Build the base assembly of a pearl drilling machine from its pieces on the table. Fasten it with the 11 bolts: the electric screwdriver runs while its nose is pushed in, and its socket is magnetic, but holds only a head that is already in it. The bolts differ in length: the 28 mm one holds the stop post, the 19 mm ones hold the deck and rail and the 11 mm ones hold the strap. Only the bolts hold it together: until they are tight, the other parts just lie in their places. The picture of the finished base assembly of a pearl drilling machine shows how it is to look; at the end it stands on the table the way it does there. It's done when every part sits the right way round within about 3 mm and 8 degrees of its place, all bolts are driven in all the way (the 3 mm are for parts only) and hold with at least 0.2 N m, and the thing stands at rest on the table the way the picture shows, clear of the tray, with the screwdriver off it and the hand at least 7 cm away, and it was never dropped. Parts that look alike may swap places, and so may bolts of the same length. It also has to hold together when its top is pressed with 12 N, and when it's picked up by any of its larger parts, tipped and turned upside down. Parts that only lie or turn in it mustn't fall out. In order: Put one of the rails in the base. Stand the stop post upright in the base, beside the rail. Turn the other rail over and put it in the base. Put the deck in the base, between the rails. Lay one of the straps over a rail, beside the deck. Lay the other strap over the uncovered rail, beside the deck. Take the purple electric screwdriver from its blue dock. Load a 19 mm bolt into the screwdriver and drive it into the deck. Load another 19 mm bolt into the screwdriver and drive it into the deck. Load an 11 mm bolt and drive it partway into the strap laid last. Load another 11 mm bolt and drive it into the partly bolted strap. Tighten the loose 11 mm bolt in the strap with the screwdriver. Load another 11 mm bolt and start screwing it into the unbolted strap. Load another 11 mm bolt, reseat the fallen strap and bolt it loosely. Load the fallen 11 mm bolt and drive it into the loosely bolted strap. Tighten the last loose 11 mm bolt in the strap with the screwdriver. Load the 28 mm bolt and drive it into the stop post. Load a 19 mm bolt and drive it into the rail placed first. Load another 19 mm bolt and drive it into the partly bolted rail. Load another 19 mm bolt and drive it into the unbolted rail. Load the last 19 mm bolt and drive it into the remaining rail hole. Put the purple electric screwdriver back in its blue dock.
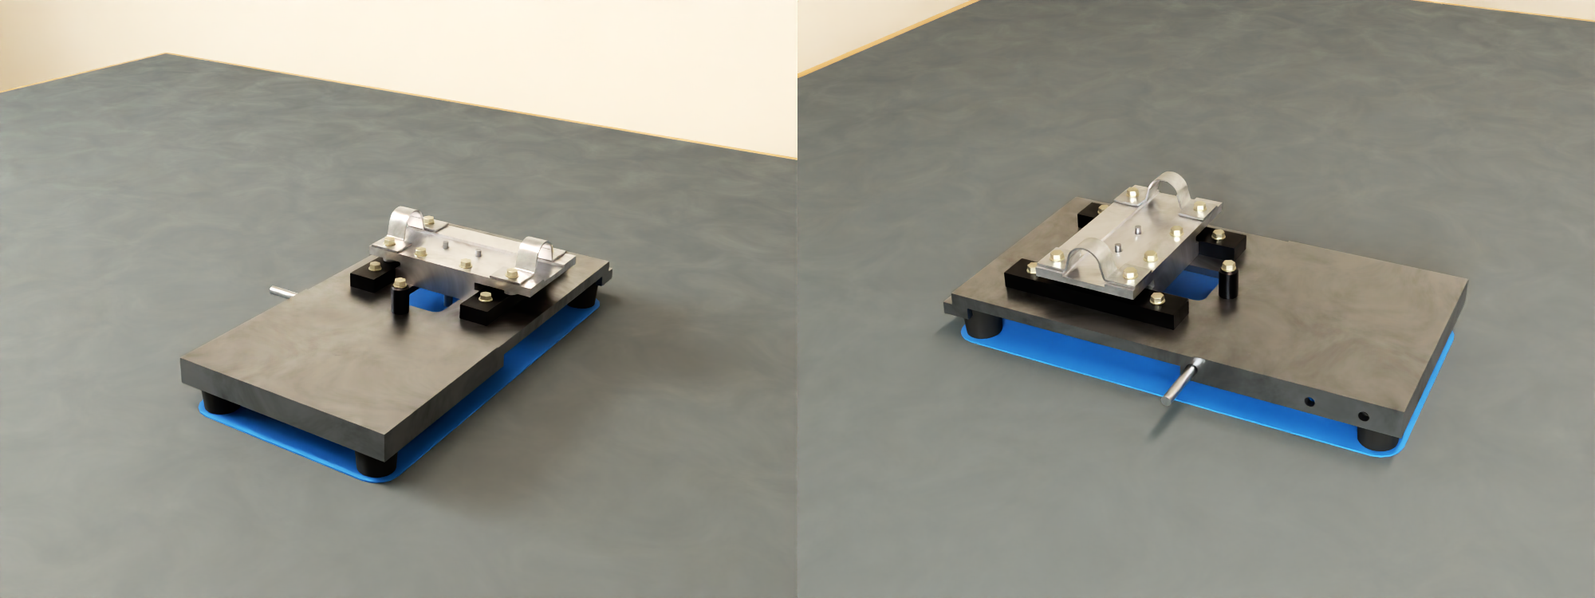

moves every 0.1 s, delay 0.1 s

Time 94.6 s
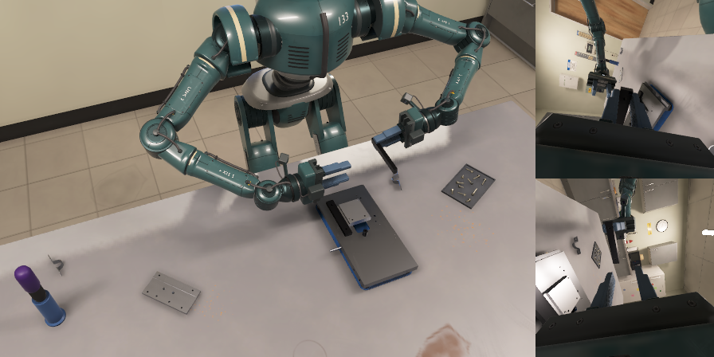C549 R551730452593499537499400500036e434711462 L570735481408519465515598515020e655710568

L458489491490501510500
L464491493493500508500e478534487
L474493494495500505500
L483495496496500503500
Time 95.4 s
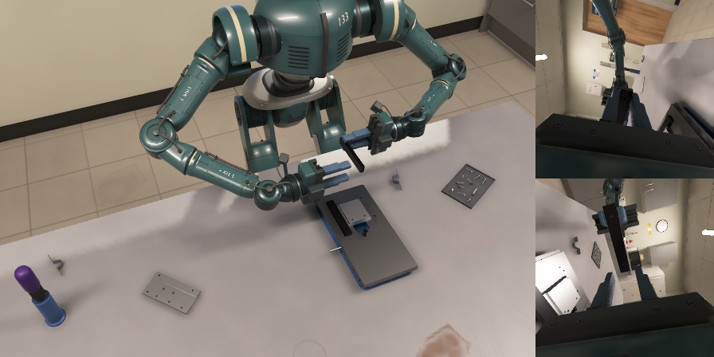C549 R551730452593499537499400500036e434711462 L550730476407500464499600501020e642732559

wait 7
R501500500
R506500502
R512500505
R515500506
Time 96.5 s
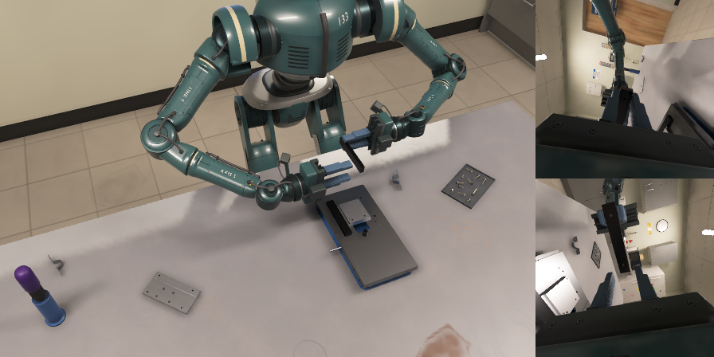C549 R553730453593499536499400500036e435711462 L550730476407500464499600501020e642732559

R514500505
R511500503501501501500
R509500503
R505500502500500500500
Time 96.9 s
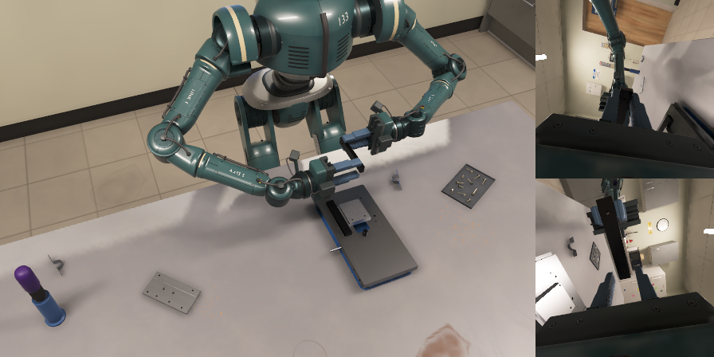C549 R559730455593500536500400499036e438713460 L550730476407500464499600501020e642732559

hold
hold
R500500500500500500464
hold
hold
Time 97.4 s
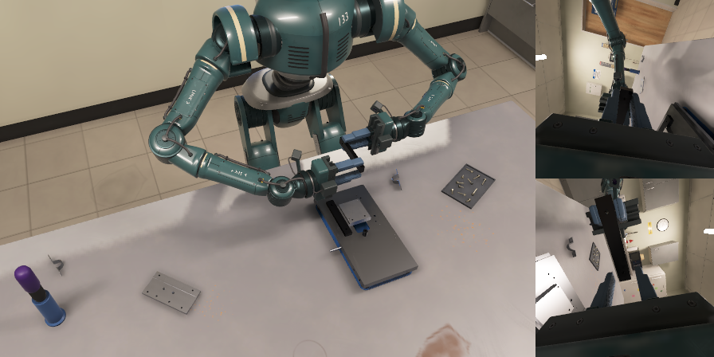C549 R559730455593500536500400499036e439713460 L550730476407500464499600501020e642732559

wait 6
R500500500
hold
hold
L500500500500500500515
L500500500500500500514
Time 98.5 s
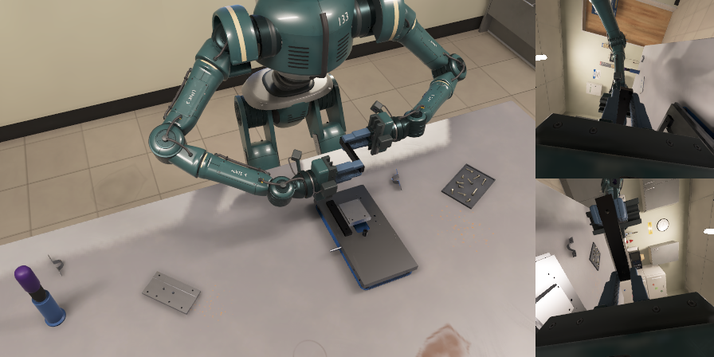C549 R560730455593500536500400500020e439713460 L550730476407500464499600500020e642732559

hold
hold
hold
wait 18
L503500502e498502505
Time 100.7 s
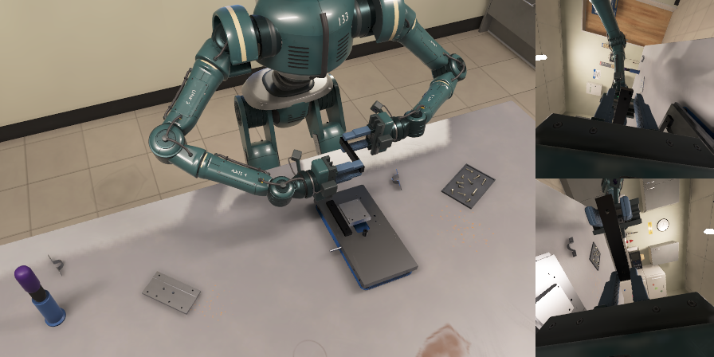C549 R560730455593500536500400500020e439713460 L550730476407500464499600500034e642732559

L510500505e497503512
L519501507503500498500e502498516
L526504507510499494500e511485515
R502501499499500503500 L529510507519498488500
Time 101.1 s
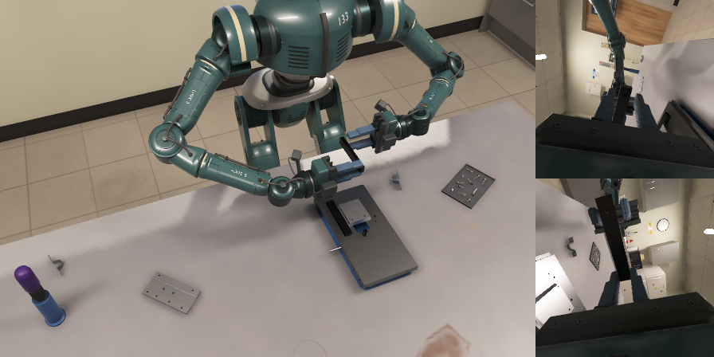C549 R559730455593500536500400500020e439713460 L554730478407501464501600502034e642732564

R508507496496500510500 L531517506527496482500
R513514492493500519500 L532522505532493479540
R516520489489500530500e524457473 L530523504533490478540
R516523486486500537500e535447472 L527524503532487477540
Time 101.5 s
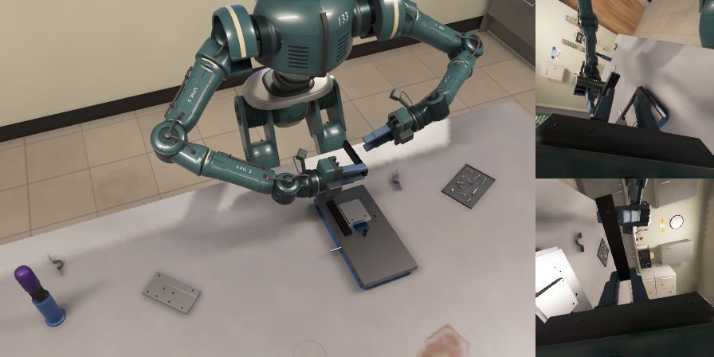C549 R563733453592516536515401506020e443707455 L568737481413537466523589538040e653714565

R515523484485500540500e547443475 L527524501530485477540
R513523483485501540500 L527524501528483477540e500496476
R511525482484501542500 L528525501527480475500
R509523481484501543500 L528525501525478474500
